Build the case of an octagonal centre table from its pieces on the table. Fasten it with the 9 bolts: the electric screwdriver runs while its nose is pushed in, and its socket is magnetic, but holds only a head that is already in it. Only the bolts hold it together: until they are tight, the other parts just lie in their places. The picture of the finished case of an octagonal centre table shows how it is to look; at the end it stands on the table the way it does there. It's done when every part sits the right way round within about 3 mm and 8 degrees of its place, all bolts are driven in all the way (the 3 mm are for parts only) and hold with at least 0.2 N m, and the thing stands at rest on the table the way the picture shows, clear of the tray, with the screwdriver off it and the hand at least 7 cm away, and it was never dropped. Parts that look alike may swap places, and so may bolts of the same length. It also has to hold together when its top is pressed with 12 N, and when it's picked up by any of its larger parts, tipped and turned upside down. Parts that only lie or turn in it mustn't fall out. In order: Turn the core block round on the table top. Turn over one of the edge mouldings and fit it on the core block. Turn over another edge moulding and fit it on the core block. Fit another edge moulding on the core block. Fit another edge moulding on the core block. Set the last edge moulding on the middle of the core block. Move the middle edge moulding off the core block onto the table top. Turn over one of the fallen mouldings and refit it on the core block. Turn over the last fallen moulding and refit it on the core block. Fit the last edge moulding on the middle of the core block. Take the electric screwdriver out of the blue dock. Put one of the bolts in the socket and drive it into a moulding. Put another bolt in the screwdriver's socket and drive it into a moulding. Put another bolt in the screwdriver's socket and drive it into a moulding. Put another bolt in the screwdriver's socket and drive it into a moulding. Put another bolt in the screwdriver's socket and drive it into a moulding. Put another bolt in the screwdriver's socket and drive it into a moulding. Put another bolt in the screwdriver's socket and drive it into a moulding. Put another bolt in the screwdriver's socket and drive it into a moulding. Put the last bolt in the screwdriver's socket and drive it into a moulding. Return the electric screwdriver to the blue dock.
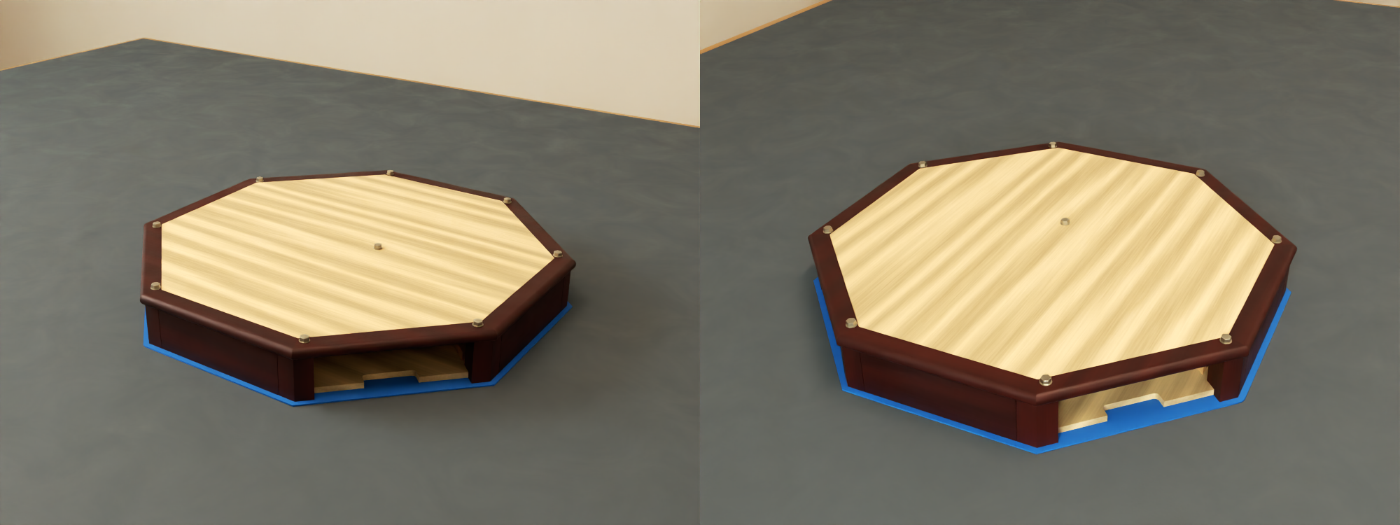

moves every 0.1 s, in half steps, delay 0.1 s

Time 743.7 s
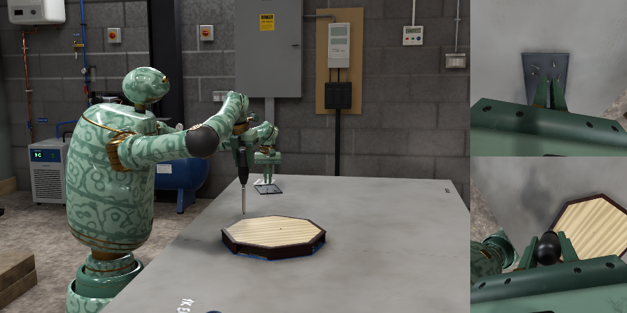C510 R505596711512597523588501453036e475561632 L530642837499600498400499506007e460600850

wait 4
R496500500 L498504499
R493504501 L498512499
R493506501 L497520501
R496506500 L496524500
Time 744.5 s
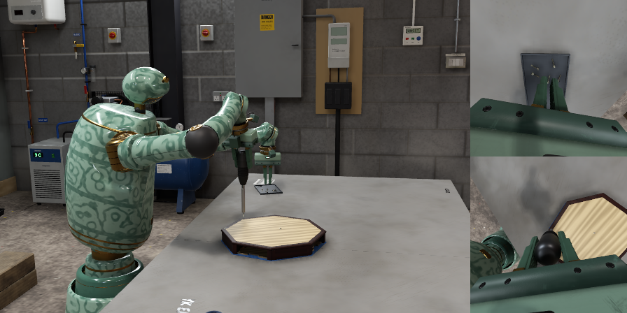C510 R504598711512597523588501453036e475562632 L530645837499600498400499506007e460601850

L496522500
L496518500
L497516501
L498512499
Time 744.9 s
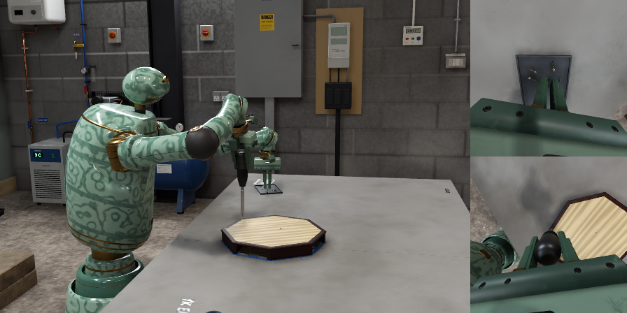C510 R504598711512597523588501453036e475562632 L529649837499600498400499506007e459603850

L498510499
L500506500
L499502502
hold
